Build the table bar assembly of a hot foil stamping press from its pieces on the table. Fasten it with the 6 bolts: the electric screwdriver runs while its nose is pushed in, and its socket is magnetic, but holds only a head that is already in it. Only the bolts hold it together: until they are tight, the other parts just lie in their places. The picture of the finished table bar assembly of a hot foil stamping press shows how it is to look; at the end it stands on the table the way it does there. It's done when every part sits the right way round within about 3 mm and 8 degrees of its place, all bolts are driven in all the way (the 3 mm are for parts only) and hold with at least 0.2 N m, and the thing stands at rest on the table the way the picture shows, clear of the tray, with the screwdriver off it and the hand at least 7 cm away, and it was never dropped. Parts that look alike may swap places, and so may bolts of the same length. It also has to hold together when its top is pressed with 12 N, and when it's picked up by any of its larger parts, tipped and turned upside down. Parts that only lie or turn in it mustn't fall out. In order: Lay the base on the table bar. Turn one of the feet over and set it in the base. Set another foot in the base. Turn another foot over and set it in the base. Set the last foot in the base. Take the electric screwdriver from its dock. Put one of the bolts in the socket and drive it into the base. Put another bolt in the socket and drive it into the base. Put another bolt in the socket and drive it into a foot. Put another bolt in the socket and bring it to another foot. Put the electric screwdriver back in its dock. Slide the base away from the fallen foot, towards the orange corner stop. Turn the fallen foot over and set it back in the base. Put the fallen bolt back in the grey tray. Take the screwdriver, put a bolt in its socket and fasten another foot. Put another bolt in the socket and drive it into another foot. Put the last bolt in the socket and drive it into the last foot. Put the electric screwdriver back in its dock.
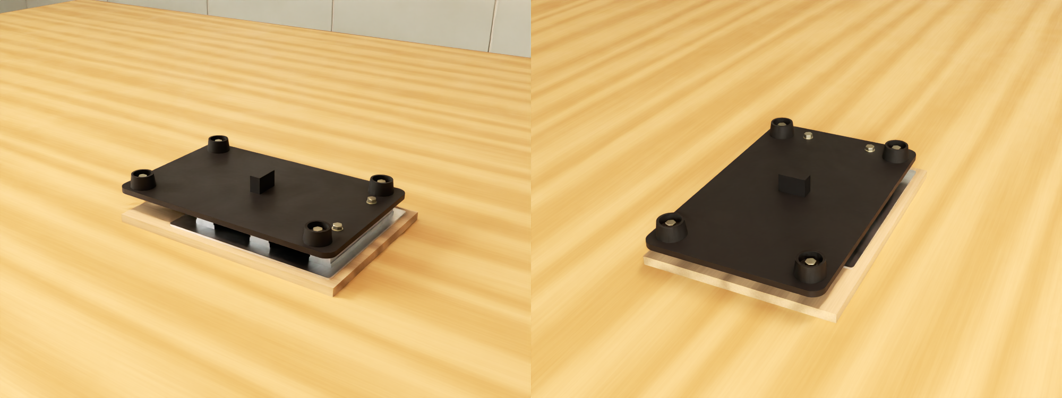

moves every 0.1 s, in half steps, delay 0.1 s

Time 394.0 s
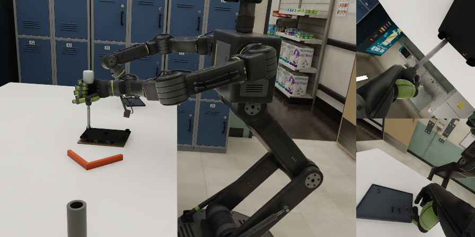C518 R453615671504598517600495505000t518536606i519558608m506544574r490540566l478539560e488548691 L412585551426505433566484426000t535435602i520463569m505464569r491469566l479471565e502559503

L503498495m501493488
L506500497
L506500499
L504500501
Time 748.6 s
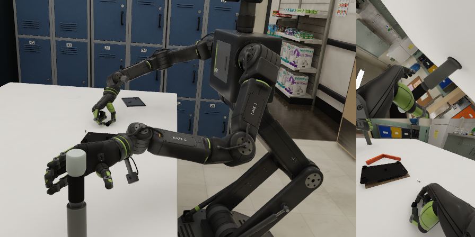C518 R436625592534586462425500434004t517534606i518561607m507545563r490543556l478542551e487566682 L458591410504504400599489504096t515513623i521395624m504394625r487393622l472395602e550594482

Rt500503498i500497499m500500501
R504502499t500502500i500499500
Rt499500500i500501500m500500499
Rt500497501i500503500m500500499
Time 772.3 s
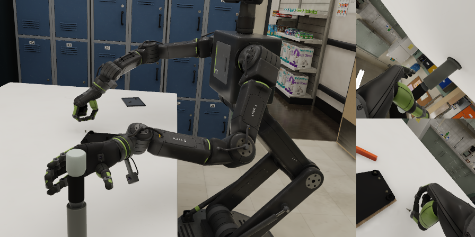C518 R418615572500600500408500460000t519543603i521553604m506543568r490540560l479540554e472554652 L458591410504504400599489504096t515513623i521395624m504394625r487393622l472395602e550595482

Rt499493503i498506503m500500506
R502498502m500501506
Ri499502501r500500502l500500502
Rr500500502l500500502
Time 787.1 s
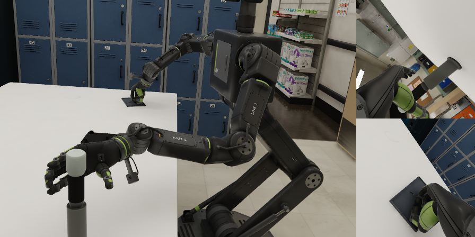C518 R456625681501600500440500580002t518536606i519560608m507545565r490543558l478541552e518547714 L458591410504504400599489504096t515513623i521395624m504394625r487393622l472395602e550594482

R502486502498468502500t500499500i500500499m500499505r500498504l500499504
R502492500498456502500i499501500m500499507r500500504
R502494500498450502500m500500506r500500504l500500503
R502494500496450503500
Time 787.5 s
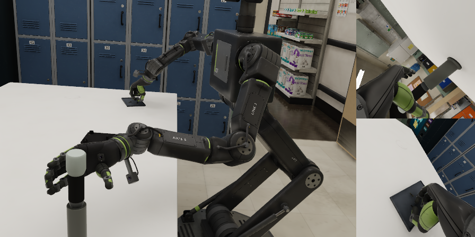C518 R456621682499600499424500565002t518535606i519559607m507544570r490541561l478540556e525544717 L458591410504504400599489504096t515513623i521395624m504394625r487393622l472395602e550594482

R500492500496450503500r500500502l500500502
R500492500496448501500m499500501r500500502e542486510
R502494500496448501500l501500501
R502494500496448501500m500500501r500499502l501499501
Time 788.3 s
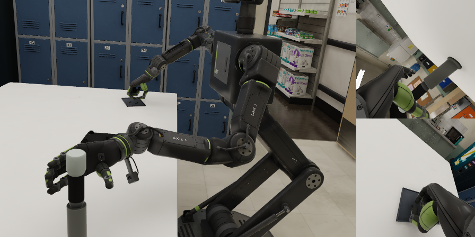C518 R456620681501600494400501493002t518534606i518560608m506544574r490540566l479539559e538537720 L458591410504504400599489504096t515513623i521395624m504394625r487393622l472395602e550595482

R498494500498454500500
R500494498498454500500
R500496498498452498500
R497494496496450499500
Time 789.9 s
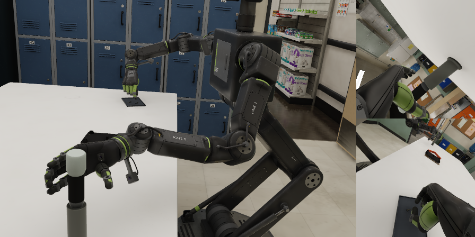C518 R455616680514599501509499400002t518534606i518559608m506544574r490540566l479539559e511548711 L458591410504504400599489504096t515513623i521395624m504394625r487393622l472395602e550594482

R499494496501450496500e453506470
R499494496502454498500
R499492496502458498500
R500494498502466498500
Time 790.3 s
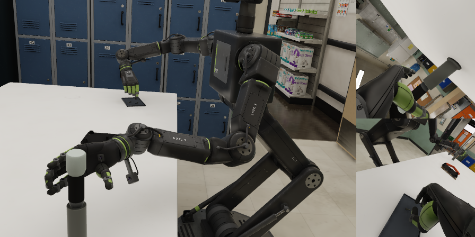C518 R454615680515599506541499409002t518534606i518559608m507544574r490540566l479539559e504549706 L458591410504504400599489504096t515513623i521395624m504394625r487393622l472395602e550595482

R500498498502474500500
R500498500502484500500
hold
R502498500500498500500
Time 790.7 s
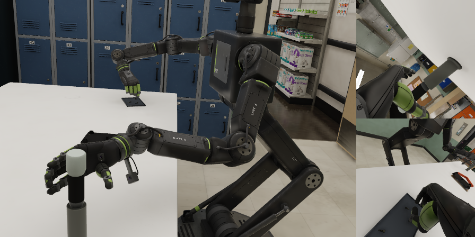C518 R454615679514599510558500419002t518534606i518559608m506544574r490540566l479539559e500550703 L458591410504504400599489504096t515513623i521395624m504394625r487393622l472395602e550595482

hold
hold
hold
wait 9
R504506501
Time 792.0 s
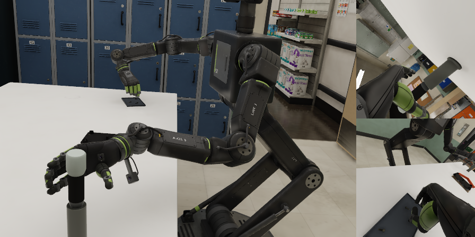C518 R454615679514599510559500419002t518534606i518559608m506544574r490540566l479539559e499550703 L458591410504504400599489504096t515513623i521395624m504394625r487393622l472395602e550595482

R507518505500498500500
R509526507500496500500
R509528505500496500500
R507524505
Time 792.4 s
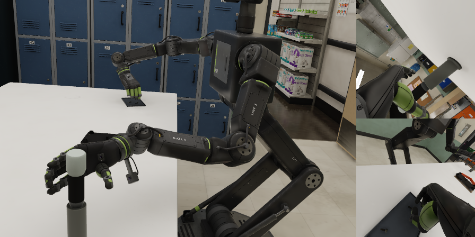C518 R455620680514598510561500421002t518534606i518559608m507544574r490540566l479539559e499552702 L458591410504504400599489504096t515513623i521395624m504394625r487393622l472395602e550595482

R507520503
R504516499
R504514499
R502508500
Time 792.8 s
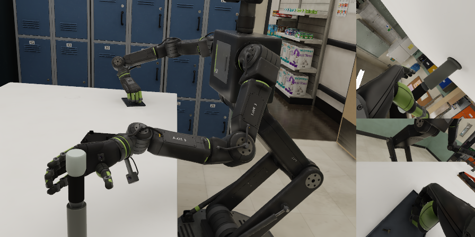C518 R456625681514598510561500421002t518534606i518559608m506544574r490540566l479539559e499553702 L458591410504504400599489504096t515513623i521395624m504394625r487393622l472395602e550595482

R502502500
hold
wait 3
R500498500
R500500500
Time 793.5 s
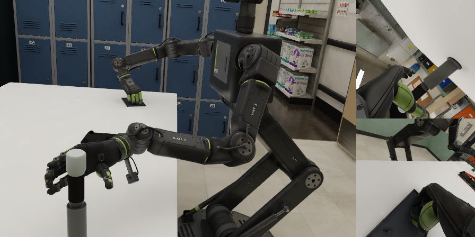C518 R456625681514598510561500421002t518534606i518559608m506544574r490540566l479539559e499553702 L458591410504504400599489504096t515513623i521395624m504394625r487393622l472395602e550595482

hold
R502502500
Rt499501500
R502500500t499500500
Rt500502499i501497499m500500498r500500498l500500499
Rt500502499m500500497r500500497l500500497
Rt500502499m500500497r500500497
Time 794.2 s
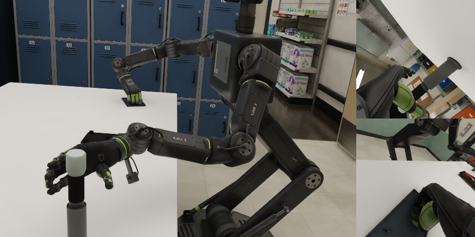C518 R456625681514598510561500421001t517535605i519558607m507544574r490540566l479539559e499554701 L458591410504504400599489504096t515513623i521395624m504394625r487393622l472395602e550595482

Rt500502500i500498500m500500497r500500497l501500497
Rm500500497r500500497
R502500502m500500497r500500497l500501498
Rt500502500i500499500m500500497r500501497l500501498
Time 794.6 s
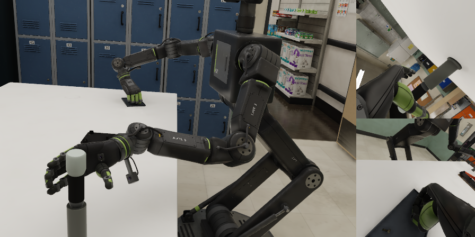C518 R456626681514598510561500421000t518538605i519555607m507544569r490540562l479539555e499554701 L458591410504504400599489504096t515513623i521395624m504394625r487393622l472395602e550595482

Ri500499500m500500497
Ri500499500m500501498l500501499
Rt500501500i500499500r500501499
Rt500501500i500499500
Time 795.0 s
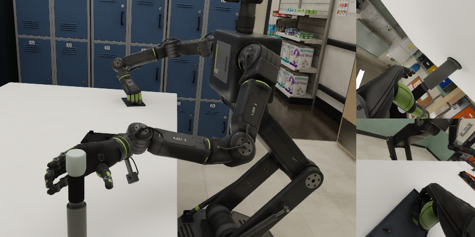C518 R456626681514598510561500421000t518539605i519554606m507544566r490541559l479541553e499554701 L458591410504504400599489504096t515513623i521395624m504394625r487393622l472395602e550595482

hold
Ri500498500
hold
Rt500502500
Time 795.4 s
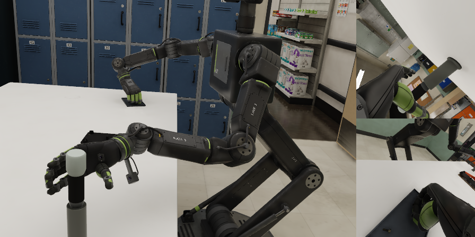C518 R456626681514598510561500421000t518540605i519554607m507545565r490542558l478541553e499554701 L458591410504504400599489504096t515513623i521395624m504394625r487393622l472395602e550595482

R500500500
hold
hold
hold
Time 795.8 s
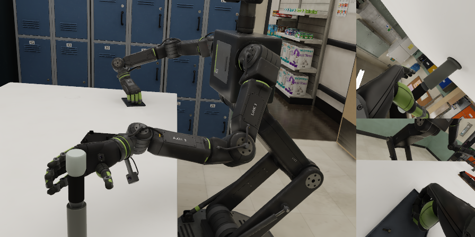C518 R456626681514598510561500421000t518540605i519553607m507545565r490542558l478541553e499554701 L458591410504504400599489504096t515513623i521395624m504394625r487393622l472395602e550595482

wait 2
R502498500t500502499i500498499
R502492500m500500499
R502484502i500497499r500500499l500500499
R502474502
R502466500t500503499
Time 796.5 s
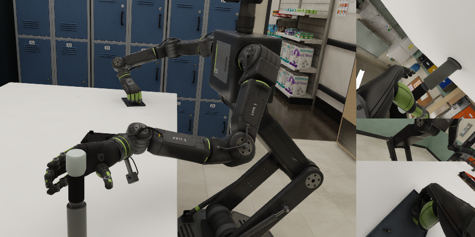C518 R456624681514598510561500421000t518540605i519553607m507545565r490542558l478541553e499553702 L458591410504504400599489504096t515513623i521395624m504394625r487393622l472395602e550595482

R502462488500498500500
R503462475
R504472459i501497498
R505484451
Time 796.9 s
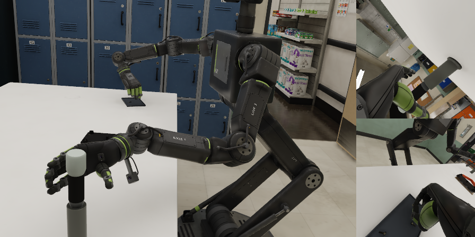C518 R456617678514598511562500421000t517540606i519553607m507545565r490542558l478541552e500551703 L458591410504504400599489504096t515513623i521395624m504394625r487393622l472395602e550595482

R504492455
R501496465
R501498482t501503499
hold
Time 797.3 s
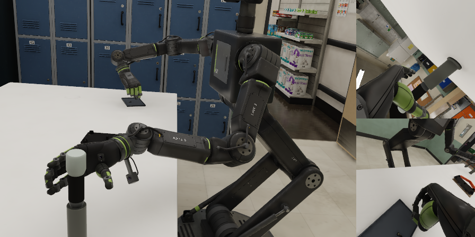C518 R456615669514598511562500421000t517540606i520553607m507545565r490542558l478541552e499551702 L458591410504504400599489504096t515513623i521395624m504394625r487393622l472395602e550595482

hold
hold
hold
hold
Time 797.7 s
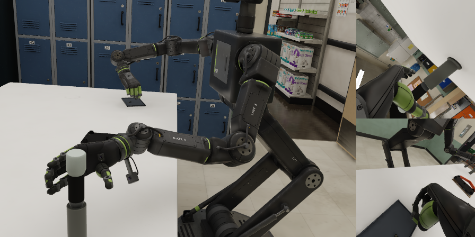C518 R456615668514598510562500421000t518540606i520553607m507545565r490542558l478541552e499551702 L458591410504504400599489504096t515513623i521395624m504394625r487393622l472395602e550595482

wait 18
Ri500497499
hold
hold
hold
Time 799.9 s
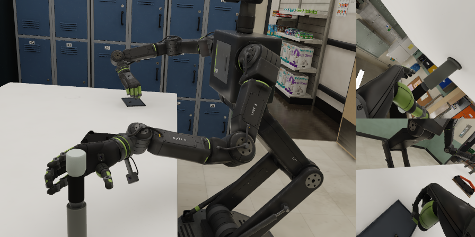C518 R456615668514598510562500421000t518540606i519553608m507545565r490542558l478541552e499551702 L458591410504504400599489504096t515513623i521395624m504394625r487393622l472395602e550595482

hold
hold
hold
Rt500504498
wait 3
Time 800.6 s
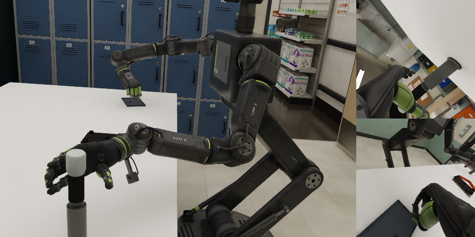C518 R456615668514598510562500421000t518540606i519553608m507545564r490542558l478541552e499551702 L458591410504504400599489504096t515513623i521395624m504394625r487393622l472395602e550595482

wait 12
L503498490502500498500
L502498473503500495500
L502496459503500492500
L503496451505500489500
